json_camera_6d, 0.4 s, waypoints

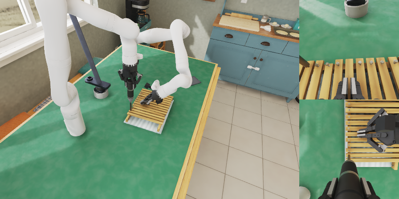R -106 -85 1020, -5 74 67, 94 26 -21, 36. L -38 13 1193, -73 37 57, 32 -55 77, 4. Camera 889, 5 -74 -67
{"right": {"position": [-0.106, -0.085, 1.020], "rotation": [0.328, -0.625, 0.708, 0.943, 0.257, -0.210], "gripper": 0.036}, "left": {"position": [-0.038, 0.013, 1.193], "rotation": [-0.601, -0.748, -0.281, 0.323, -0.549, 0.771], "gripper": 0.004}}

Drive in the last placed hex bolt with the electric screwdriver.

{"right": {"position": [-0.107, -0.081, 1.024], "rotation": [0.328, -0.621, 0.712, 0.943, 0.257, -0.210], "gripper": 0.026}, "left": {"position": [-0.039, 0.018, 1.197], "rotation": [-0.605, -0.746, -0.278, 0.321, -0.548, 0.772], "gripper": 0.007}}
